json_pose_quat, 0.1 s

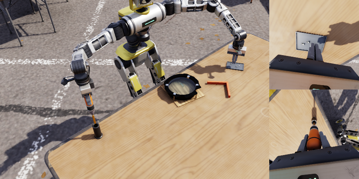R 388 -629 294, 0 0 -100, -95 32 -1, 36. L 507 416 45, 0 0 -100, -87 -49 0, 2. Base. Camera 1278 -940 1188, -61 40 -68, 61 79 -8
{"right": {"position": [0.388, -0.629, 0.294], "rotation": [0.002, -0.583, 0.812, -0.002], "gripper": 0.036}, "left": {"position": [0.507, 0.416, 0.045], "rotation": [0.002, 0.863, -0.505, 0.000], "gripper": 0.002}, "base": [0.000, 0.000, 0.000]}

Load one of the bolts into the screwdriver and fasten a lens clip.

{"right": {"position": [0.398, -0.615, 0.304], "rotation": [0.002, -0.608, 0.794, -0.002], "gripper": 0.026}, "left": {"position": [0.512, 0.411, 0.053], "rotation": [0.006, 0.852, -0.523, 0.012], "gripper": 0.000}}
